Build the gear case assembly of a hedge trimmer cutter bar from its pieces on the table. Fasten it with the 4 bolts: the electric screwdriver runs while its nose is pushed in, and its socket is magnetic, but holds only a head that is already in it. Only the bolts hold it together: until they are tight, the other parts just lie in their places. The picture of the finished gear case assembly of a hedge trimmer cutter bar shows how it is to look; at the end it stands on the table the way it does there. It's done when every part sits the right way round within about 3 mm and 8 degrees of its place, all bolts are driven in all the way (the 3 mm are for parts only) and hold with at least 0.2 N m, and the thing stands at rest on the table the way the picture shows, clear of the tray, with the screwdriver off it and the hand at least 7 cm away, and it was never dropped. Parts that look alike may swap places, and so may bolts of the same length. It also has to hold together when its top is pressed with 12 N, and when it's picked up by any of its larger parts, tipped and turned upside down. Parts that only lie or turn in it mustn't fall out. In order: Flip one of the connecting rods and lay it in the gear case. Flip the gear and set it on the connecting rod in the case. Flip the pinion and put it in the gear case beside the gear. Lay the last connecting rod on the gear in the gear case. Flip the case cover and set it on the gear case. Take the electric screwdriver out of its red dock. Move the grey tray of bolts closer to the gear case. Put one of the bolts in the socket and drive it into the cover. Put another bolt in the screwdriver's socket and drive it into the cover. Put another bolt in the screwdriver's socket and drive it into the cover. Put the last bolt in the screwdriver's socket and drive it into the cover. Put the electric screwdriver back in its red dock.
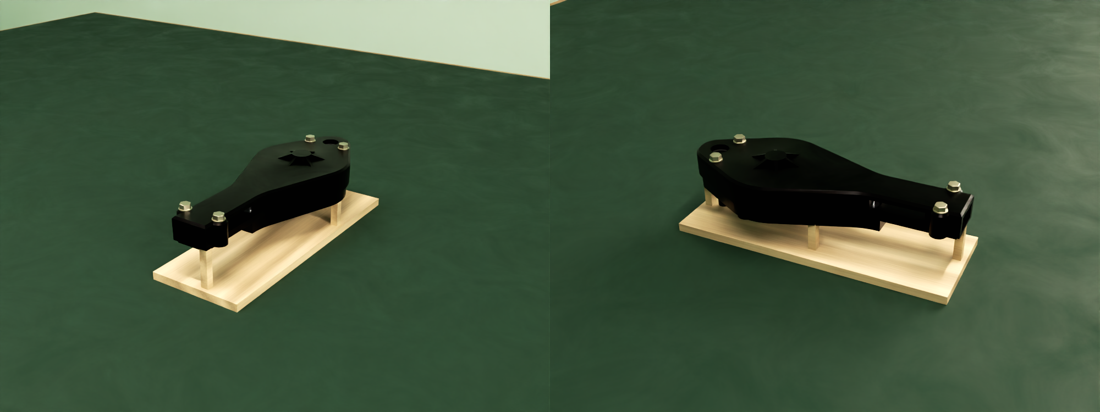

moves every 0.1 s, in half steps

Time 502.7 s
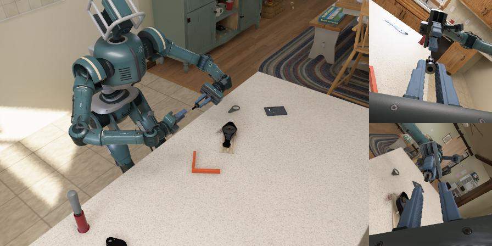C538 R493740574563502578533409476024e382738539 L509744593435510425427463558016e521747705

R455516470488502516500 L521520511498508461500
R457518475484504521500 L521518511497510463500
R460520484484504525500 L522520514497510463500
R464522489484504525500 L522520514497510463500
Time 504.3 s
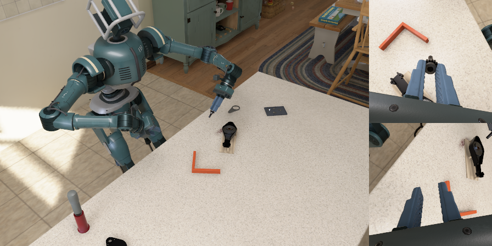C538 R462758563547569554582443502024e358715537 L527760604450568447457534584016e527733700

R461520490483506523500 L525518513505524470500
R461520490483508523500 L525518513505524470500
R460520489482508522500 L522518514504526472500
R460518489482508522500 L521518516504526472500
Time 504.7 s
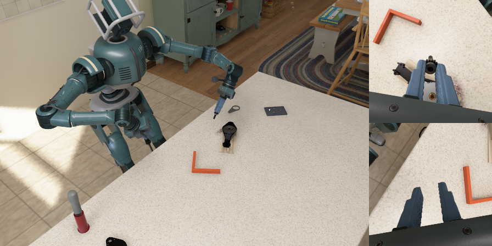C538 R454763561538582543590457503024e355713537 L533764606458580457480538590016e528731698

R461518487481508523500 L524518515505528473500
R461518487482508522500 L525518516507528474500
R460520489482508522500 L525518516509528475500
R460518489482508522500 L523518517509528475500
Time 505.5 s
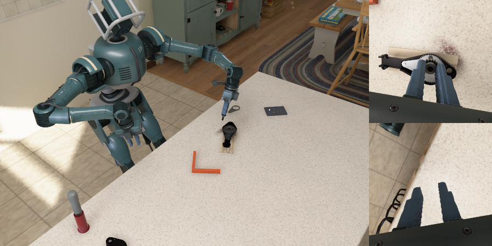C538 R436771555511598514599489499024e353712538 L543771613478596482535525590016e528726692

R461516490481508519500 L524516515510532480500
R468512491485506516500 L525518513510532480500
R478508493490504512500e504492498 L525520513513530480500
R488504497495504508500 L523528512513528480500
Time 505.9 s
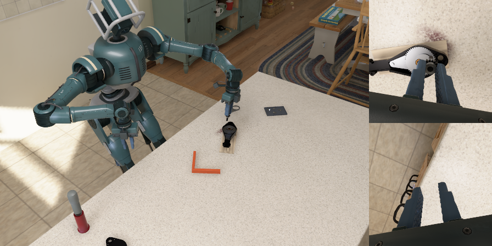C538 R429774553500600502600500495024e354711538 L548775615489599494557511581016e528725689

R496502500 L522534509509524482500
R497502501500500500500 L516540508506518487500
R500500500 L508536505503510495500
L502526501
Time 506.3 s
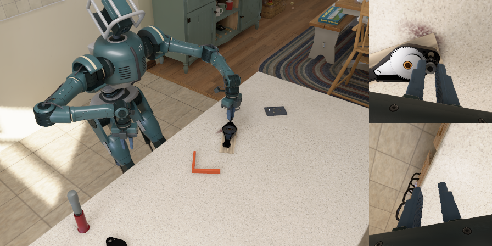C538 R429774553499600501600501494024e354711538 L552782617498600500568502573016e528726688

L500512500500500500500
hold
hold
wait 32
L500502500
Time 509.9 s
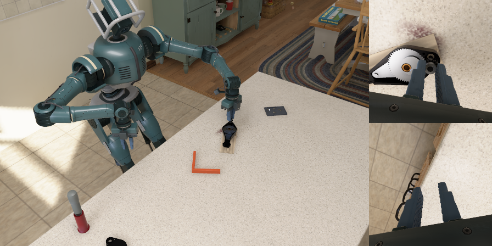C538 R429774553499600502600501494024e354711538 L552784617498600500568502573016e528727688

L500506500
L500512500
L500518500
L502518501
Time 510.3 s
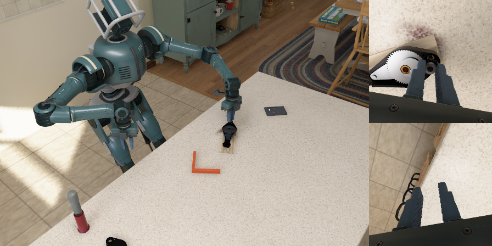C538 R429774553499600502600501494024e354711538 L552786617498600500568502573016e527728688

L502514501
L501506498
hold
L500500500
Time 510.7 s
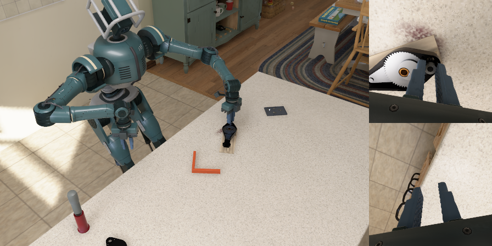C538 R429774553499600502600501494024e354711538 L552788617498600500568502573016e527728688

hold
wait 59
L499502497
L498506499
L498506499
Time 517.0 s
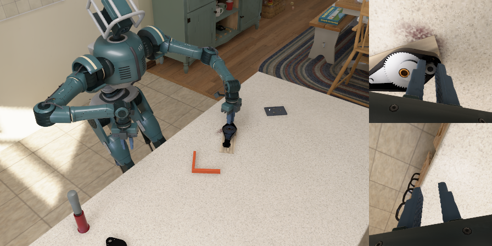C538 R429774553499600502600501494024e354711538 L552789617498600500568502573016e527729688

hold
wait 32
L500502500
L500506500
L500508500
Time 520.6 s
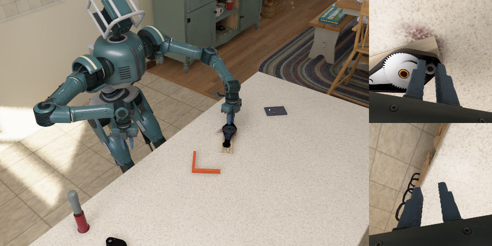C538 R429774553499600502600501494024e354711538 L552789617498600500568502573016e527729688

L500508500
hold
hold
hold
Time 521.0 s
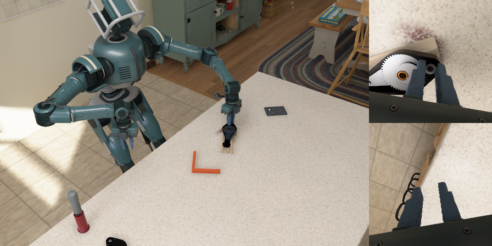C538 R429774553499600502600501494024e354711538 L552791617498600500568501573016e527729688

hold
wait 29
L500500500500500500515
L500500500500500500508
hold
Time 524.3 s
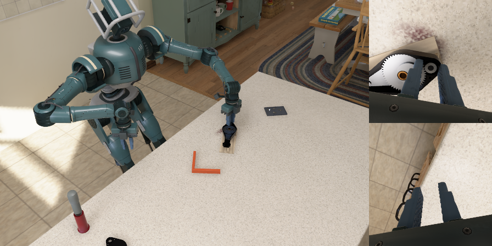C538 R429774553499600502600501494024e354711538 L552790617498600500568501573024e527729687

L500500500
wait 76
L500494500
L500484500
L501468506500496500505
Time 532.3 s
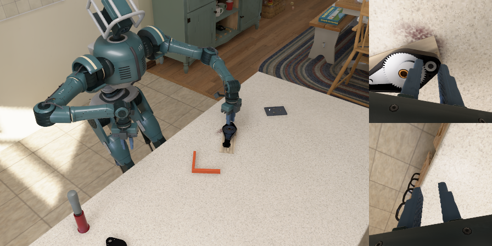C538 R429774553499600502600501494024e354711538 L552789617498600500568501573024e527729688

L505456515500488500500
L507458526500478500500
L508478533500470500500
L508496540499464502500
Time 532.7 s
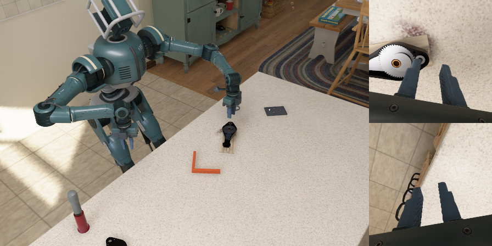C538 R429774553499600502600501494024e354711538 L553782622498600499554501584029e528726693

L510506544501462503500
L510508544501462503505
L508510543500462500500
L510508544500460500508
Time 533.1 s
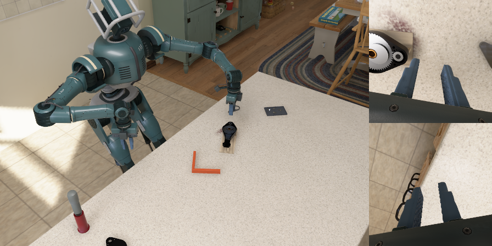C538 R429774553499600502600501494024e354711538 L555783632498600499529502596037e528727701

L510508544500460500500
L511506542500462500503
L511508542502462501500
L511508542501462503500
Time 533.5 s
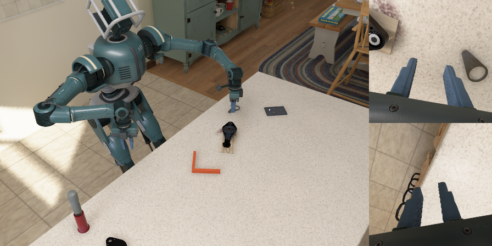C538 R429774553499600502600501494024e354711538 L557785641498600498501502600041e528727709

L509506541499462502500
L509504541500462500506
L512506541502462501500
L511506542501462503500
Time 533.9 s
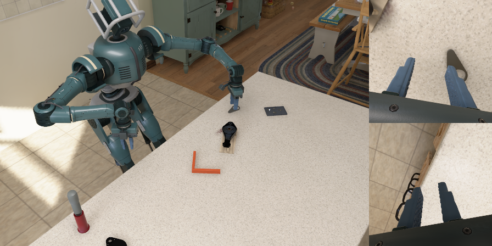C538 R429774553499600502600501494024e354711538 L559786649497600498477501597047e526727716

L510508544499462502500
L508508543500462500505
L509508541502462501500
L509510541502462501503
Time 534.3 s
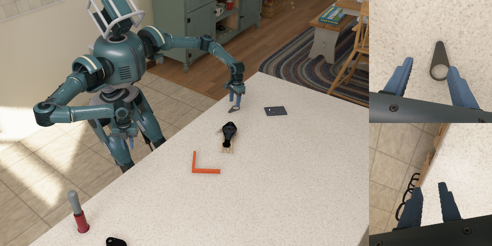C538 R429774553499600502600501494024e354711538 L561788659497600497448501585055e525726723

L510518544499462502500
L508528540499466502500
L506538532500474500500
L503542518502484501500
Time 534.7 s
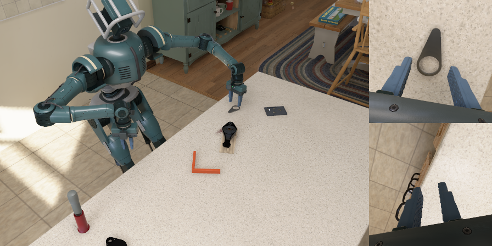C538 R429774553499600502600501494024e354711538 L563794666497600496430501572055e522727728

L501538510
L501526503500498500505
L500514500
hold
